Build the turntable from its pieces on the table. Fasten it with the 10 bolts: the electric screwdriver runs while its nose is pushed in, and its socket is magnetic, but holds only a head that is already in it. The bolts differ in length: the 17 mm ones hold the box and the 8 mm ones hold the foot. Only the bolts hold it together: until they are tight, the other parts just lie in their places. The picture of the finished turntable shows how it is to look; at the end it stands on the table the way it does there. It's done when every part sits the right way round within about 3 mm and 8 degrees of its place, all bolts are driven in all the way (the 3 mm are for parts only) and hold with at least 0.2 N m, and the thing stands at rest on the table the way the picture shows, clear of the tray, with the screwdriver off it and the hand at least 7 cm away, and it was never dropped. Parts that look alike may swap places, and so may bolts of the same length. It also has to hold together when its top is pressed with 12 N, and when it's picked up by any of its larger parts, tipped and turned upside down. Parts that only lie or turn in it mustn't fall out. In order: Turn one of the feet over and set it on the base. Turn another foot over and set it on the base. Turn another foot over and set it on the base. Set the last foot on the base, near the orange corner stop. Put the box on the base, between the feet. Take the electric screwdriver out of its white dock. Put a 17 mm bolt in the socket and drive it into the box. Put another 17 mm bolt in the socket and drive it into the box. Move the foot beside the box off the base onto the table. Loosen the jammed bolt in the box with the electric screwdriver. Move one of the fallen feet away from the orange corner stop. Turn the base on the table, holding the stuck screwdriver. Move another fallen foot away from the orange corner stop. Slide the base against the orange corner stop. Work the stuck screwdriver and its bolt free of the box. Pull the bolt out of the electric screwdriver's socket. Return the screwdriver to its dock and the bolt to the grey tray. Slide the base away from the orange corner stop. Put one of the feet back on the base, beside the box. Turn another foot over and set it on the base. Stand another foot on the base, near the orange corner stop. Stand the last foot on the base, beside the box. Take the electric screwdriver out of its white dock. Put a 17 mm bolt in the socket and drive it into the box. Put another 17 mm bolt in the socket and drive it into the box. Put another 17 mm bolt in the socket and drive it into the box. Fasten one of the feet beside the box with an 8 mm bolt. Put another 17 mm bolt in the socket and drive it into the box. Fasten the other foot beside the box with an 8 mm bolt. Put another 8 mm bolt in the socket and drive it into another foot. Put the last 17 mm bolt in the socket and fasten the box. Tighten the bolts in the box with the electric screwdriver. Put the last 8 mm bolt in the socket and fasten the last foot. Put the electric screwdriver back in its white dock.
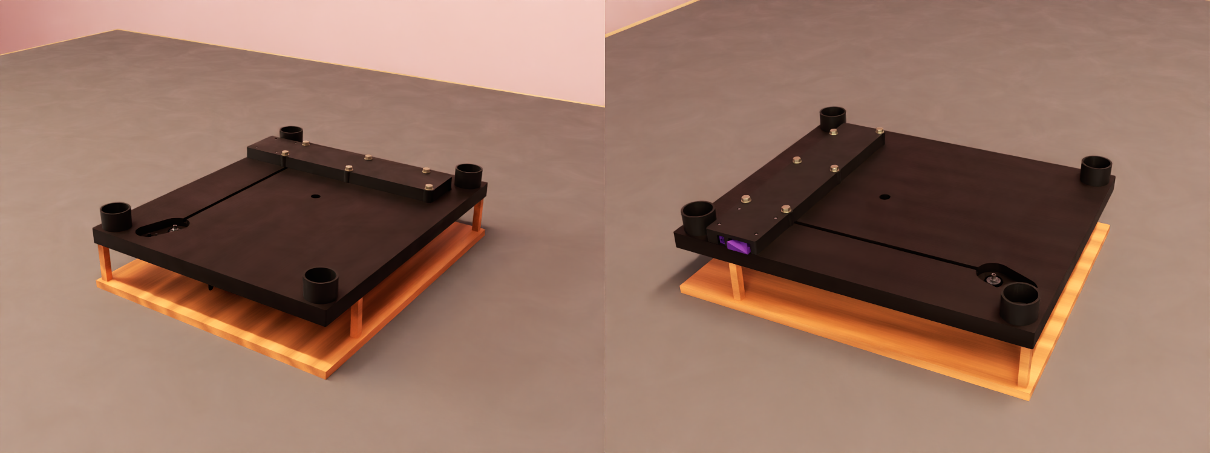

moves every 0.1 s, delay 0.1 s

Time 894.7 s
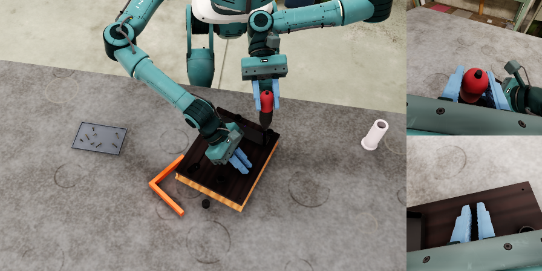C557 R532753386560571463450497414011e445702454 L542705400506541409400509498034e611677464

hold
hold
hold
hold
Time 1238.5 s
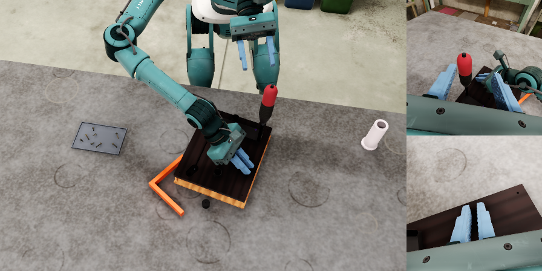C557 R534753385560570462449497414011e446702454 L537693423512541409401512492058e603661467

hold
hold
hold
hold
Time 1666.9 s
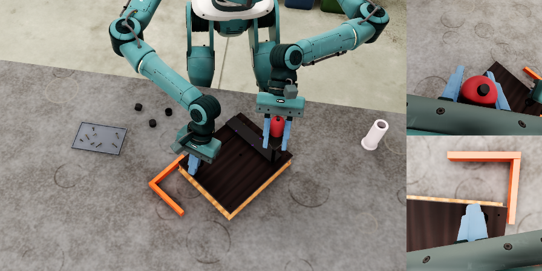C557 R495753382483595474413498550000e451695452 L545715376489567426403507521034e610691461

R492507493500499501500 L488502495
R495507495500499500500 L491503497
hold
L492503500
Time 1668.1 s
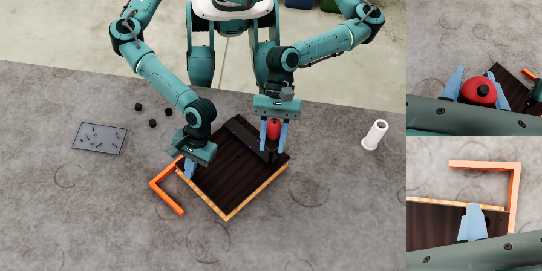C557 R493753380483595473413498549000e451695452 L543715375489567426403508521034e608691460

hold
hold
hold
hold
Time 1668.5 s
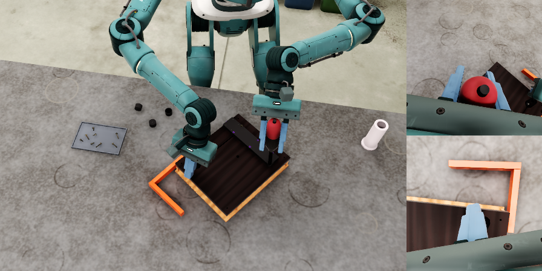C557 R493753380483595473413498549000e451695452 L543715375489567426403508521034e608691460

hold
hold
hold
R499507500
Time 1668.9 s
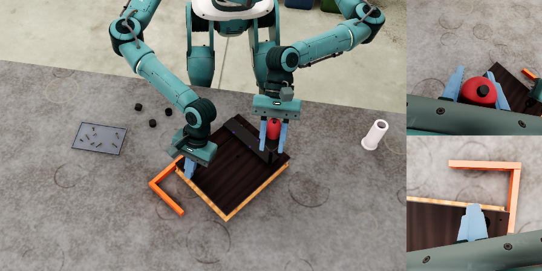C557 R493753380483595473413498549000e451695452 L543715375489567426403508521033e608691460

hold
hold
hold
hold
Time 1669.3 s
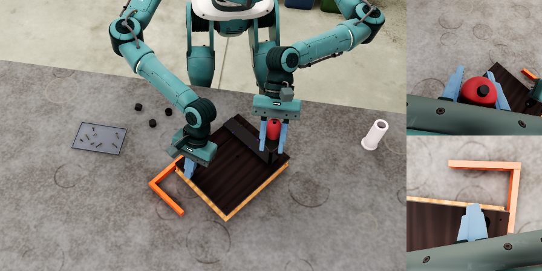C557 R493753380483595473413498549000e451695452 L543715375489567426403507522034e608691460

hold
hold
hold
hold
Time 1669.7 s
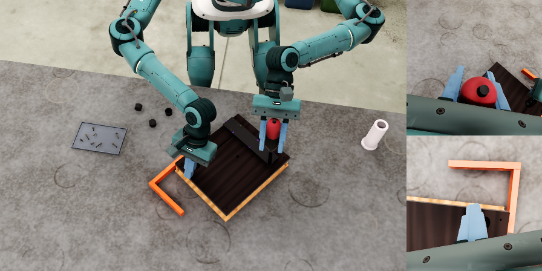C557 R493753380483595473413498549000e451695452 L543715375489567426403508522034e608691460

hold
hold
hold
hold
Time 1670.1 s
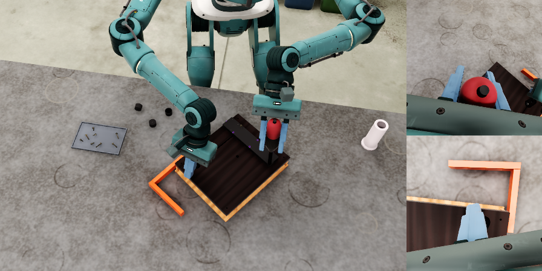C557 R493753380483595473413498549000e451695452 L543715375489567427403508522034e608691460

hold
hold
hold
hold
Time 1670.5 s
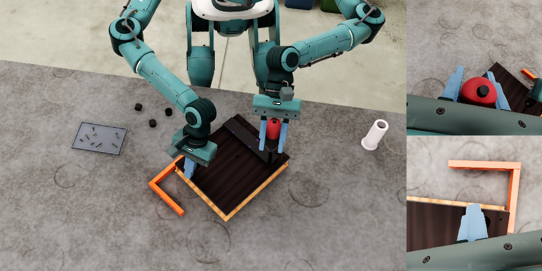C557 R493753380483595473413498549000e451695452 L543715375489567426403508522034e608691460

hold
hold
hold
hold
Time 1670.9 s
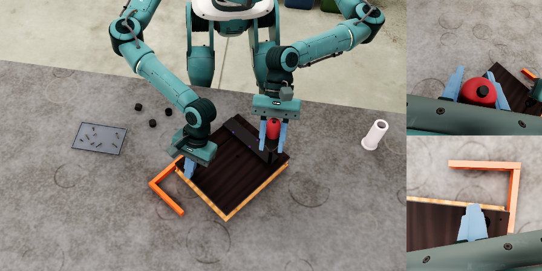C557 R493753380483595473413498549000e451695452 L543715375489567426403508522034e607690460

hold
hold
hold
hold
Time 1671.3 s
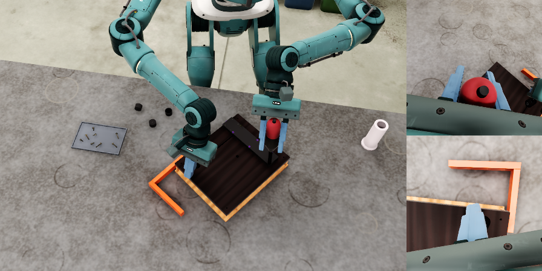C557 R493753380483595473413498549000e451695452 L543715375489567426403508522034e608691460

hold
hold
hold
hold
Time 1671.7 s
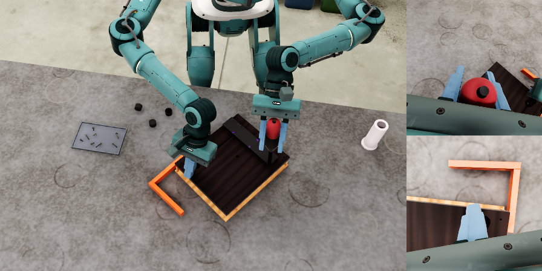C557 R493753380483595473413498549000e451695452 L543715375489567427403508522034e608691460

hold
hold
hold
hold
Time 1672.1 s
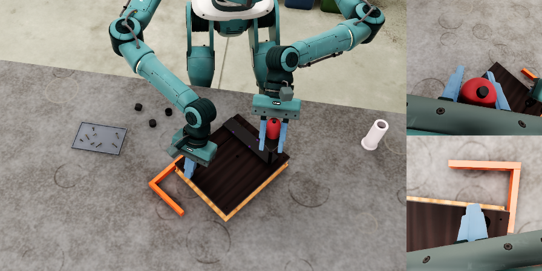C557 R493753380483595473413498549000e451695452 L543715375489567426403508522034e608691460

hold
hold
hold
hold
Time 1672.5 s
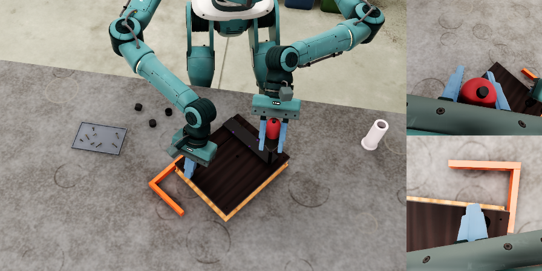C557 R493753380483595473413498549000e451695452 L543715375489567426403508522034e608690460

hold
L495503499
L496503499501500501500
L497503499
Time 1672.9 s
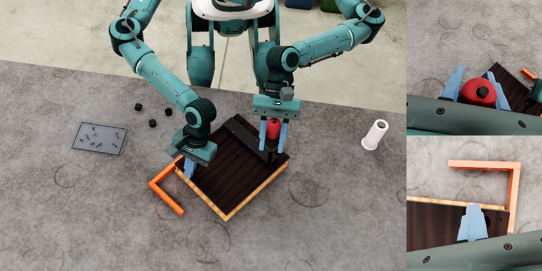C557 R493753380483595473413498549000e451695452 L543715375489567427403507522034e607690460

L498503499
hold
hold
hold
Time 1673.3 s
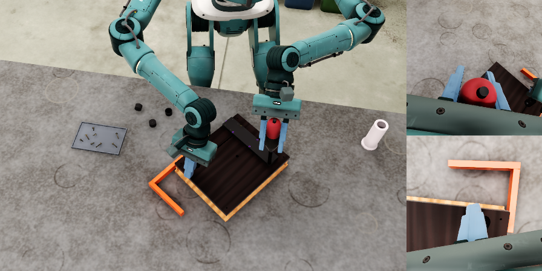C557 R493753380483595473413498549000e451695452 L543715375489567427403507522034e608690460

hold
hold
L497503499500500501500
hold
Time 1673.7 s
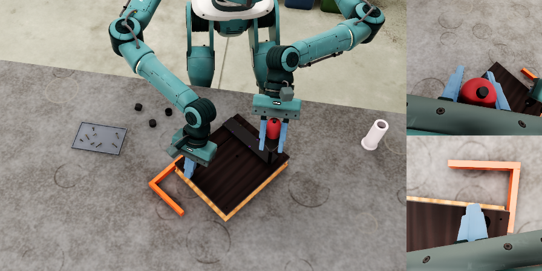C557 R493753380483595473413498549000e451695452 L543715375489567427403507522034e608690460

hold
L498502499
hold
hold
